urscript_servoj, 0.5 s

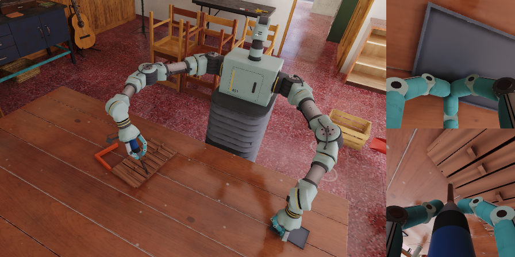R joints 88 43 -96 56 -87 88 -34, 628 -302 124, 7 46 -89, -96 -22 -19, 21, tips 0 -19 146, 17 9 146, -17 8 146. L joints 91 39 -124 57 -90 73 125, 596 394 5, 0 0 -100, -67 74 0, 1, tips 0 8 132, 7 -4 132, -9 -5 131. Torso joints 314. Base. Camera 1290 244 997, -71 -30 -64, -45 89 8
servoj([1.5443, 0.7435, -1.6794, 0.9708, -1.5101, 1.5395, -0.5865]) # right
rq_move(217) # right
set_thumb([0.000, -0.019, 0.146]) # right
set_index([0.017, 0.009, 0.146]) # right
set_middle([-0.017, 0.008, 0.146]) # right
servoj([1.5813, 0.6740, -2.1703, 0.9995, -1.5724, 1.2785, 2.1815]) # left
rq_move(253) # left
set_thumb([0.000, 0.008, 0.132]) # left
set_index([0.007, -0.004, 0.132]) # left
set_middle([-0.009, -0.005, 0.131]) # left
set_torso([0.314])
set_base([0.000, 0.000, 0.0000])

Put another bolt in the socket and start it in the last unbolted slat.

servoj([1.5471, 0.7446, -1.6804, 0.9736, -1.5117, 1.5408, -0.5843]) # right
rq_move(244) # right
set_thumb([-0.002, 0.000, 0.136]) # right
set_index([-0.012, -0.006, 0.126]) # right
set_middle([0.012, -0.006, 0.125]) # right
servoj([1.5832, 0.6900, -2.1730, 1.0212, -1.5778, 1.2696, 2.1903]) # left
rq_move(255) # left
set_thumb([0.000, 0.003, 0.129]) # left
set_index([0.001, 0.000, 0.128]) # left
set_middle([-0.002, -0.001, 0.128]) # left
set_base([0.000, 0.000, -0.0004])
